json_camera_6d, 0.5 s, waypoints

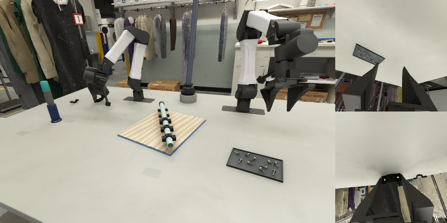R -424 -73 1109, -53 41 74, -68 33 -66, 48. L 376 -11 611, 1 100 -1, 100 -1 -7, 61. Camera 381, -4 -91 -41
{"right": {"position": [-0.424, -0.073, 1.109], "rotation": [0.518, 0.849, -0.107, -0.675, 0.329, -0.660], "gripper": 0.048}, "left": {"position": [0.376, -0.011, 0.611], "rotation": [0.073, 0.011, 0.997, 0.997, -0.011, -0.073], "gripper": 0.061}}

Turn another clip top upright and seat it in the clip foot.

{"right": {"position": [-0.424, -0.087, 1.101], "rotation": [0.527, 0.843, -0.108, -0.671, 0.334, -0.662], "gripper": 0.045}, "left": {"position": [0.376, -0.011, 0.611], "rotation": [0.072, 0.008, 0.997, 0.997, -0.012, -0.072], "gripper": 0.061}}
